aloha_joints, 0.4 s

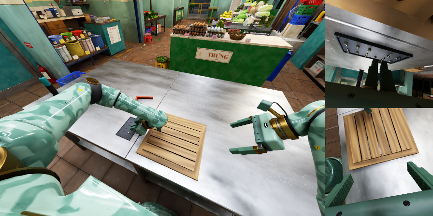R joints 43 27 -18 113 124 -134 12, 460 -137 192, 1 59 -81, 100 -3 -1, 110. L joints 87 33 -117 99 119 -140 46, 419 327 40, -11 76 -64, -99 -14 0, 6. Torso joints 285. Base. Head 23 46. Camera 162 32 562, 64 27 -72, 39 -92 0
[1.511, 0.581, -2.041, 1.719, 2.069, -2.439, 0.797, 0.06, 0.757, 0.475, -0.323, 1.971, 2.172, -2.337, 0.208, 1.00, 0.285, 0.000, 0.000, 0.000, 0.404, 0.796]

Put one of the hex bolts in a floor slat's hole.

[1.477, 0.590, -1.819, 1.804, 2.094, -2.318, 0.699, 0.00, 0.758, 0.475, -0.323, 1.971, 2.173, -2.337, 0.208, 1.00, 0.285, 0.000, 0.000, 0.000, 0.406, 0.795]
